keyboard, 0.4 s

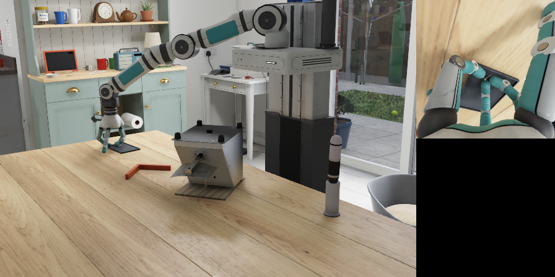R -436 569 2142, 0 100 0, 99 0 17, 15, tips 0 -15 132, 112 -36 130, 9 13 132, -9 12 132, -112 -36 130. Base. Camera 571, -1 24 97, 100 2 0

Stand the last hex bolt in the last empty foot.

> d1 r2 s1 z3 thumb 0 -1 1 middle 0 1 1
